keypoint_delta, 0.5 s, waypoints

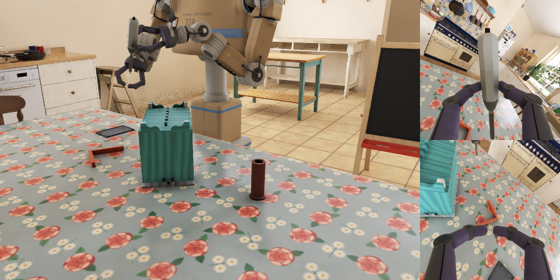R -331 251 1343, -29 67 -68, -94 -33 7, 8, tips 0 -12 130, 0 12 130. L -248 68 1170, -90 8 -43, -38 -65 66, 23, tips 0 20 145, 0 -19 146. Base. Camera 494, 0 33 94, 100 1 0

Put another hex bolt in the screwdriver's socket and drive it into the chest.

R453608512524544558530556559t500500500i500500500 L515533460516511468514471480t500475489i500540476
